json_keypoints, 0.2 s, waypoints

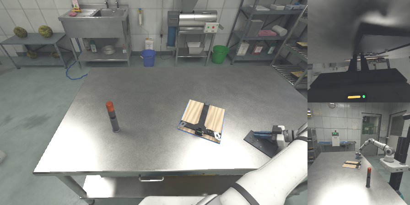R 502 -435 18, 46 68 -57, -83 56 0, 10. Base. Head 0 43. Camera 6 151 731, 73 1 -69, 1 -100 0
{"arm": {"points": [446.8, -517.1, 86.1, 514.8, -443.8, 18.0, 489.9, -426.9, 18.0]}, "base": [0.0, 0.0, 0.000], "head": [0.008, 0.756]}

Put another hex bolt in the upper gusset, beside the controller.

{"arm": {"points": [447.6, -516.1, 85.4, 513.7, -442.0, 16.8, 491.2, -426.8, 16.9]}, "base": [-0.1, 0.0, 0.000]}
